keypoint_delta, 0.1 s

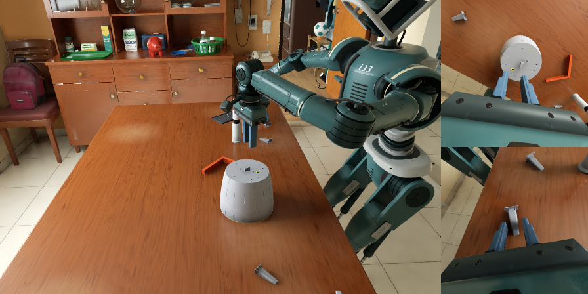R 206 697 1556, 27 66 -70, -93 0 -37, 32. L 75 454 863, 1 100 0, -41 1 91, 26. Base. Camera 716, -1 48 88, 100 3 0

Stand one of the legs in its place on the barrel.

R500502500 B500500500
